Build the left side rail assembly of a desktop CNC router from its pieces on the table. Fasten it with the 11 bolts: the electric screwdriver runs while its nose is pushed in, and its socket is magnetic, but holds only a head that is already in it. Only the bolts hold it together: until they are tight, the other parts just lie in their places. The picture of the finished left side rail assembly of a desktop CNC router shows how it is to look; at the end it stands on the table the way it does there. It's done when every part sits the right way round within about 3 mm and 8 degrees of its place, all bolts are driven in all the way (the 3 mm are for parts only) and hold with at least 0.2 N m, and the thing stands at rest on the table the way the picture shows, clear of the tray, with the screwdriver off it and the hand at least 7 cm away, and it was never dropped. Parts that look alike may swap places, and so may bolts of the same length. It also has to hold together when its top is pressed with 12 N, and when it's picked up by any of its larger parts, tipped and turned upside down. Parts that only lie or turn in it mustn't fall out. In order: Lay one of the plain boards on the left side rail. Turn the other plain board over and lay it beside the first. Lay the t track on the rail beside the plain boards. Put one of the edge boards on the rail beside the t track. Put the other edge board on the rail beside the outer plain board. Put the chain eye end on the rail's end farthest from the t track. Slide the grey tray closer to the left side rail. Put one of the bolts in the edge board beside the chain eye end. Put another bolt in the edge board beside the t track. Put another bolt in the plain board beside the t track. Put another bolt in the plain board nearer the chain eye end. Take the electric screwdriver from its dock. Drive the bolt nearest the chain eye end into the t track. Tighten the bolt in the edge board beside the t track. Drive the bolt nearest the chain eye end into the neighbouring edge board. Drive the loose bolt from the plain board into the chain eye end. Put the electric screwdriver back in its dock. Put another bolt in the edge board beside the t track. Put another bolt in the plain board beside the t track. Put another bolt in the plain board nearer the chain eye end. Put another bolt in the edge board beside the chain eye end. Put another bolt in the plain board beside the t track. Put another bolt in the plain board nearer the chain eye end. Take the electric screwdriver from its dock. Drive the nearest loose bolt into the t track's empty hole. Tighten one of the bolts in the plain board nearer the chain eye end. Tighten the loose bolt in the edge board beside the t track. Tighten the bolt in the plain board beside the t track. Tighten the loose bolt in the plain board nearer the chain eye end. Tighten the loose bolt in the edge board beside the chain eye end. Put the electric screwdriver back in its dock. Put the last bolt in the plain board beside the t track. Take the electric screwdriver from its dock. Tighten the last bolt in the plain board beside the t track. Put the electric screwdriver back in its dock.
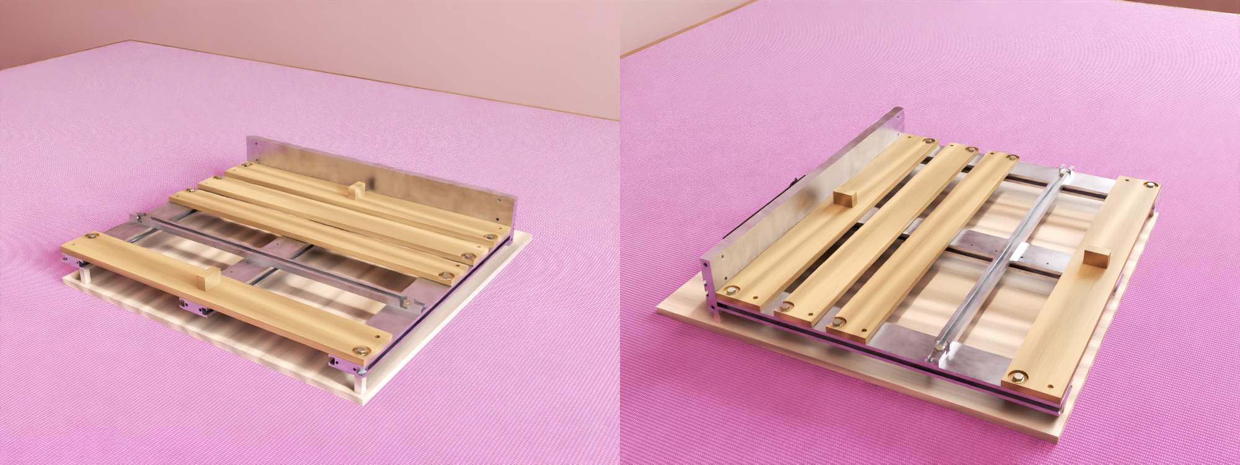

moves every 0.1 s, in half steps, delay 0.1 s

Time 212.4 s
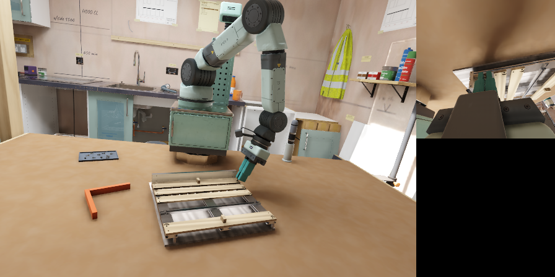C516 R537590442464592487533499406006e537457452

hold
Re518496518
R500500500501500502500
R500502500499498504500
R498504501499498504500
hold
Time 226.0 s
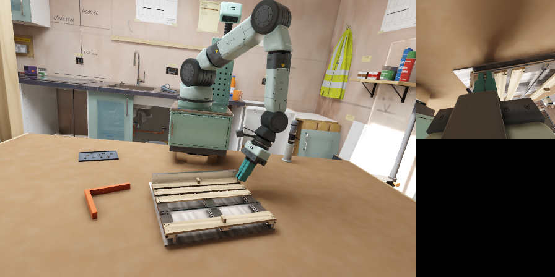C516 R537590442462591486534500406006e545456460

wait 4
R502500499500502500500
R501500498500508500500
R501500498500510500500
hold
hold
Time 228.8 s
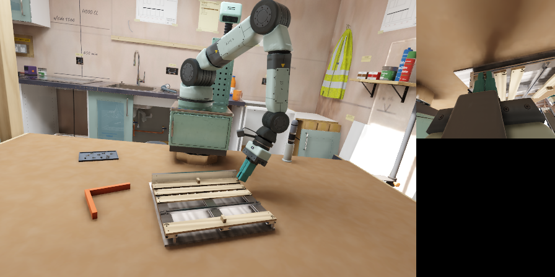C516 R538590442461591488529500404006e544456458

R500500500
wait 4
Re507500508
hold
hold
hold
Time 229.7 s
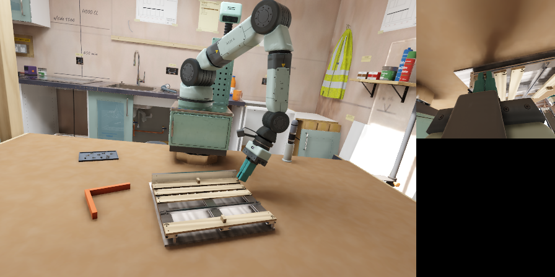C516 R538589442461591488529500404006e545456460

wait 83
R498502501
hold
hold
hold
hold
hold
hold
hold
hold
hold
hold
hold
hold
hold
hold
hold
hold
R499500498500502500500
R499500498499506502500
R499500498499508504500
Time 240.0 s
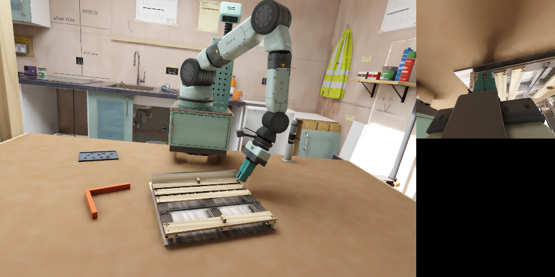C516 R537590442461591488529500404006e545456459

R500500500501506502500
R498500501
hold
hold
hold
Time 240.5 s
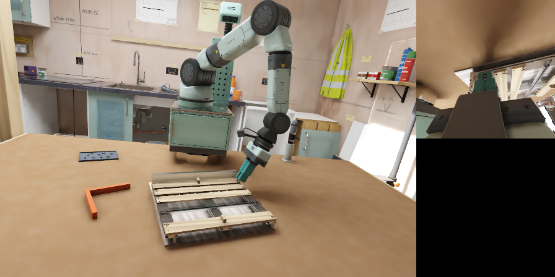C516 R537590442459591490525500403006e545457458

hold
hold
hold
R500502500
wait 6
R500502500
hold
hold
hold
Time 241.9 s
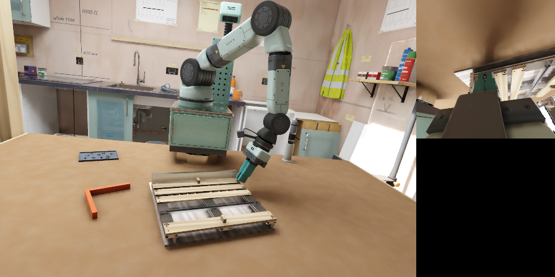C516 R537590442459591490525500403006e545457458

hold
hold
hold
R500502500
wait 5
Re507500508
hold
hold
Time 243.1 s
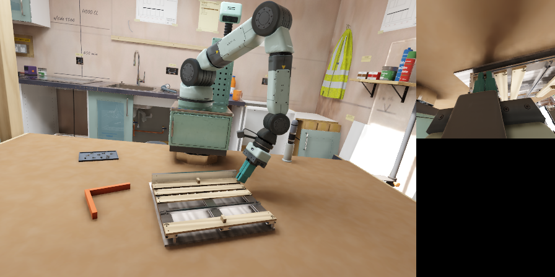C516 R537590442459591490525500403006e546458459

hold
hold
R500502500
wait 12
R500502500
hold
hold
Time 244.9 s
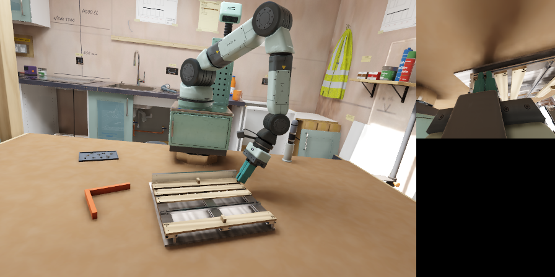C516 R537591442459591490525500403006e546458459

hold
hold
hold
hold
R500500500500500500514
R500500500500500500505
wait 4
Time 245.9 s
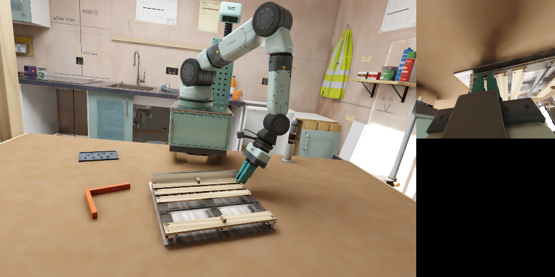C516 R537591442459591490525500403011e546458459

hold
hold
hold
hold
hold
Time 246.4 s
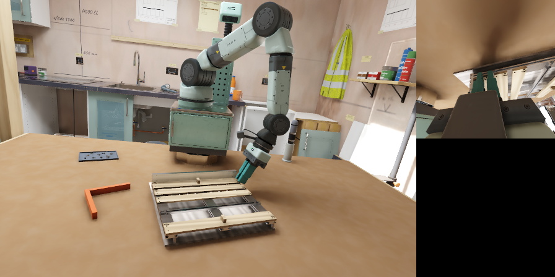C516 R537591442459591490525500403011e546458459

hold
hold
hold
hold
hold
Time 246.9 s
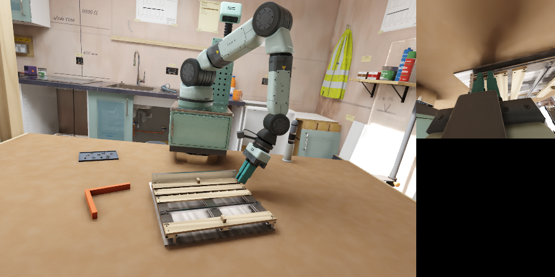C516 R537591442459591490525500403011e546458459

hold
hold
hold
hold
hold
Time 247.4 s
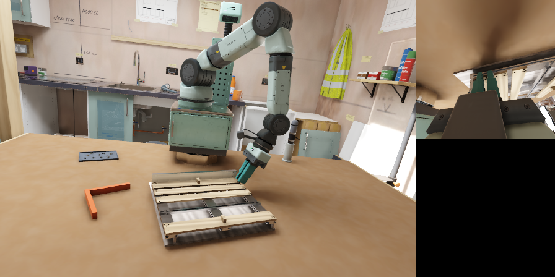C516 R537591442459591490525500403011e546458459

hold
hold
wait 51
R500490500
R498472499
R486462490499506498500
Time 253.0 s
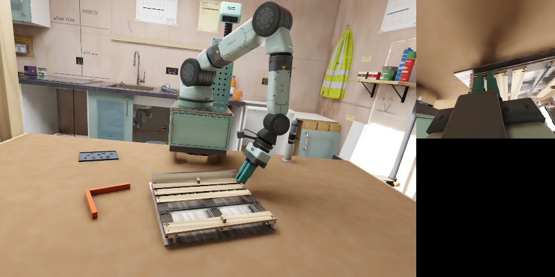C516 R537590442459591490525500403011e546457459

R463470469501520491500
R442484449502532487500
R430494436501540483500
R426498431500544481500
R423502425500546481500
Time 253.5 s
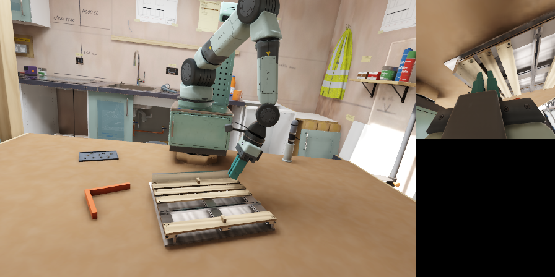C516 R527584432466594498504500400011e530451452

R425504427498544480500
R423504427494544481500
R420504430492544481500
R413504435492548481500
R410502446490548480500
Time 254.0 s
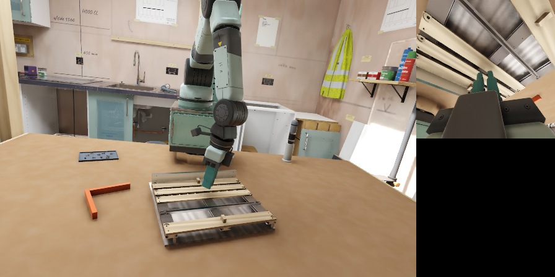C516 R505585413485599506463500407011e500452439

R403502457488550481500
R403504469486548483500
R394506480485550486500
R395504491483548486500
R394504503482548489500
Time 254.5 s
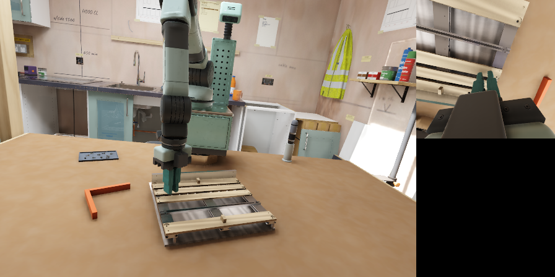C516 R479586402503600497425500433011e471454439

R396502515483546491500
R392502523481544491500
R395502526481544493500
R399502531482544495500
R399502539480544498500
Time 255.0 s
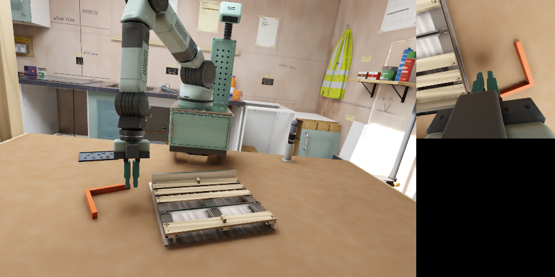C516 R451587406507597478404500471011e447454450

R400504548480544498500
R404504555481546500500
R407500560480546502500
R410500569478548505500
R417502576480546504500
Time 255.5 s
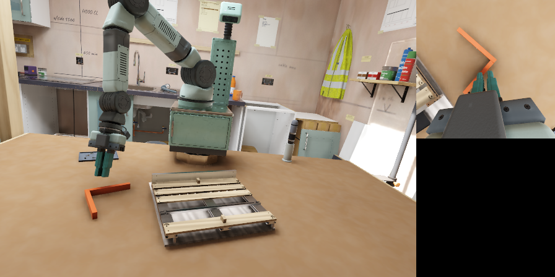C516 R424587419494591460401500513011e428455466

R420502585481546506500
R425500590481546508500
R434502591482546510500
R441504595485546511500
R447502600485544513500
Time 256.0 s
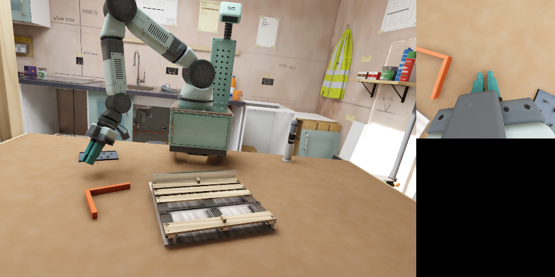C516 R403587442470582452416500554011e416459482

R450502603486544515500e462532560
R449504606488544514500
R453506598490540514500
R459506586491536513500
R467508571493530512500
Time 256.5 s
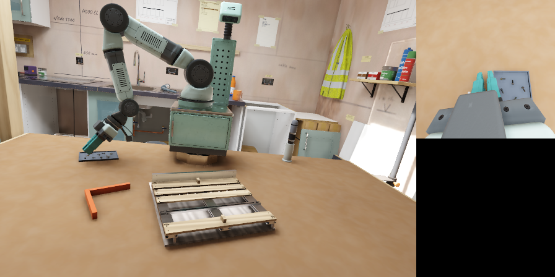C516 R390588469442571460443500582011e407467498

R475510554497522509500
R483514534498514507500e486530523
R491514519499508504500
hold
hold
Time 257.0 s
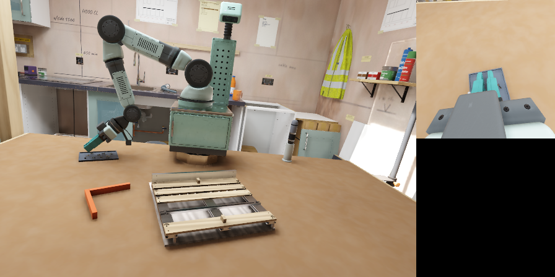C516 R384591482430565469459500591011e403475505

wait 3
R500500500
hold
R500502500
R500510500498500501500
R500516500
R500518500
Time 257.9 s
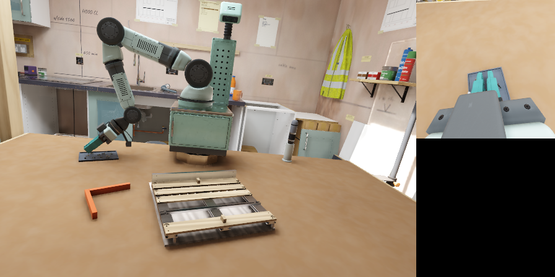C516 R384593482430564469460500591011e402476505

R500516500
R500510500
hold
hold
R500500500
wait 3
R500502500
hold
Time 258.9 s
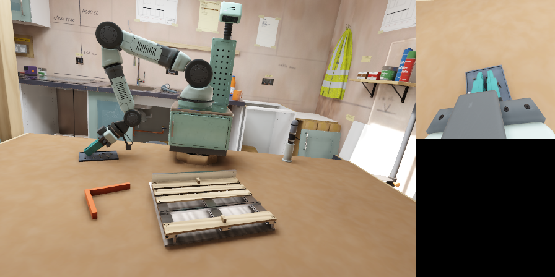C516 R384596482430564469460500591011e401480505

hold
R500502500
hold
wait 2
R500502500
hold
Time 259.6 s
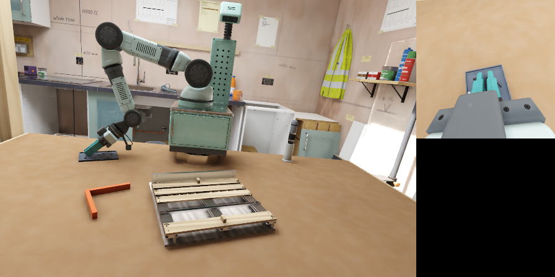C516 R384596482430564469460500591011e401480505

R500502500
hold
R500502500
hold
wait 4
Re515498418
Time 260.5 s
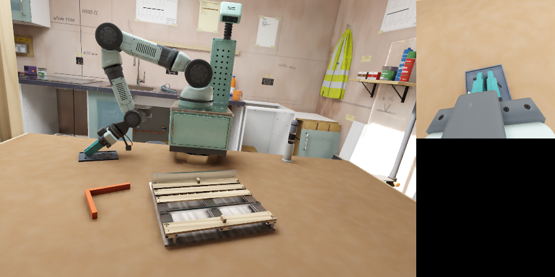C516 R384597482430564469460500591011e401481505

R500502500500502500489
hold
hold
hold
hold
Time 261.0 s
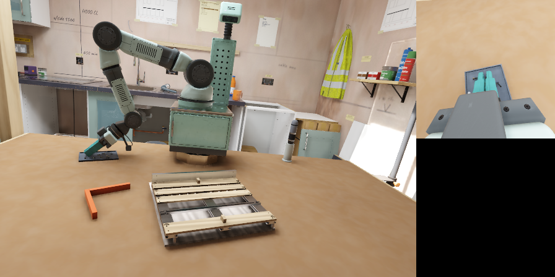C516 R384597482429564470461500592006e403481494

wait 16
R501500498
R506490494501498498500
R512476486503500495500
R529472466505500488500
R550478445507500483500
R564486428510502478500
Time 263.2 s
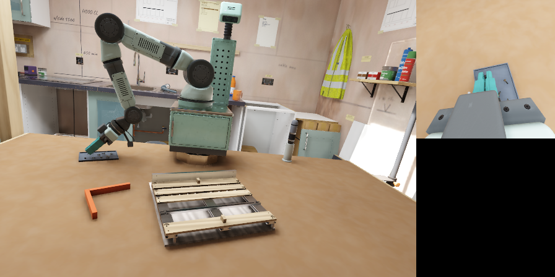C516 R388592477434569471460500592006e405474491

R568490421509502476500
R572492415511502474500e557450432
R574494414511502474500
R573496417511502474500
R573496417511500474500
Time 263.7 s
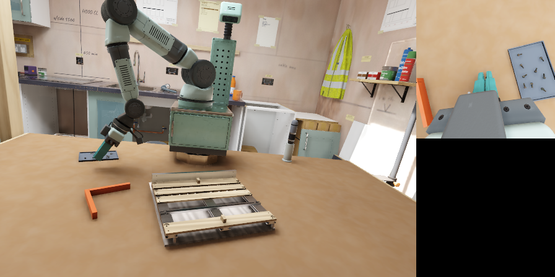C516 R408590455451584479462500592006e420461472

R571496419511500474500
R573496417511502474500
R573498417511502474500
R568498423511502474500
R557498434508500479500e600492438
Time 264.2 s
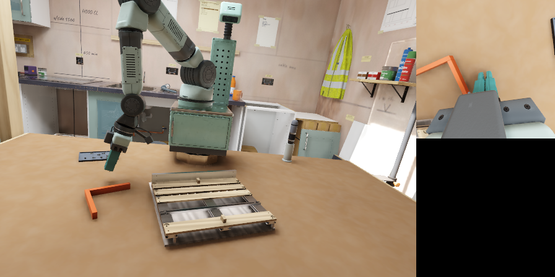C516 R427589433472595489463500593006e441453455

R545500450505500484500
R536502462504502486500
R535498458505502488500
R548496444505500484500
R564496428508500479500
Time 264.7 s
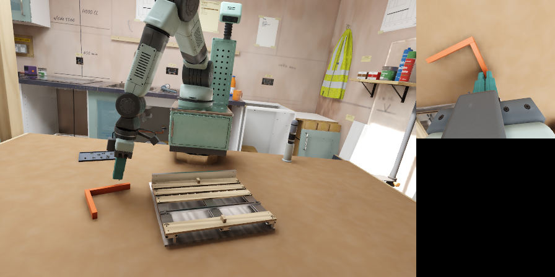C516 R439589420487599494464501593006e473455438

R572494421511502476500
R577492418511502476500
R571494419509500474500
R571494418509500474500
R571494418511502474500
